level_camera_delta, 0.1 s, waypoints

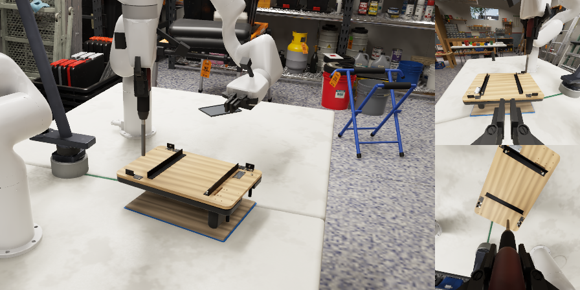R -157 303 1013, 2 100 1, 0 1 -100, 33. L 64 408 1206, -49 18 -85, -87 0 50, 8. Camera 610, 2 40 91, 100 -5 0

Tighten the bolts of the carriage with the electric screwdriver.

R533497541500500500467 L500500500500500500501
